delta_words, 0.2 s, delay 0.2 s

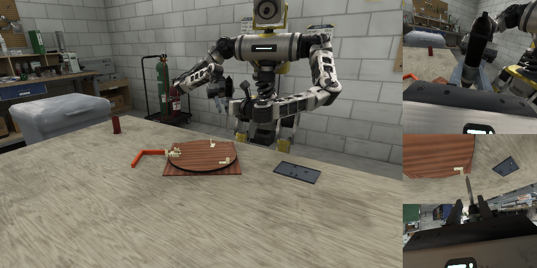R 88 276 959, 15 66 -74, 98 1 21, 36. L 96 234 931, -45 0 89, 89 3 45, 31. Base. Camera 481, -1 37 93, 100 4 0

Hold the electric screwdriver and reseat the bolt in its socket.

R right 0 L up 1 close 10 B500500500
